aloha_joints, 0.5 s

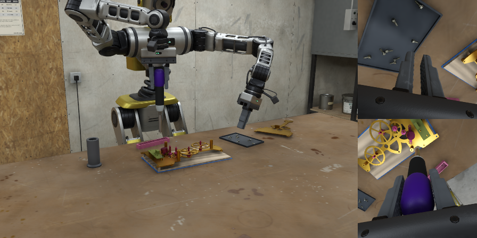R joints 124 35 -123 91 -61 79 70, 479 -191 249, -1 1 -100, -43 -90 0, 35. L joints 84 41 -101 86 -76 63 67, 486 146 68, -4 -35 -93, 47 -83 30, 11. Torso joints 374. Base. Camera 1568 -701 450, -85 46 -25, 47 88 -1
[1.465, 0.722, -1.757, 1.500, -1.318, 1.094, 1.167, 0.10, 2.173, 0.612, -2.155, 1.580, -1.070, 1.386, 1.217, 0.31, 0.374, 0.000, 0.000, 0.000]

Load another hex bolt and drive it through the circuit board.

[1.581, 0.615, -1.904, 1.519, -1.522, 1.206, 1.972, 0.10, 2.152, 0.686, -2.194, 1.579, -1.114, 1.370, 1.218, 0.22, 0.374, 0.000, 0.000, 0.000]
